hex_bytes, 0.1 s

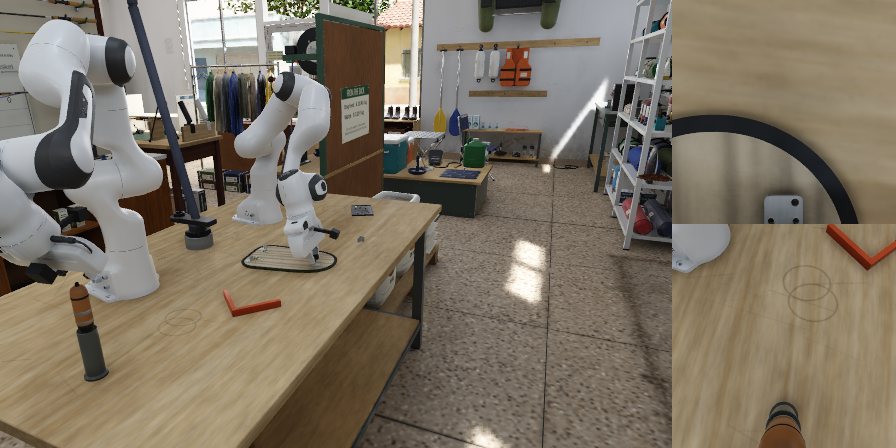R -522 365 823, 14 82 56, 97 0 -25, 56. L -82 567 1358, 25 96 -8, -30 0 -95, 21. Camera 605, -1 32 95, 100 2 0

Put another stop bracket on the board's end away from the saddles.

8008008008008008004E67FE803808800800800C4D
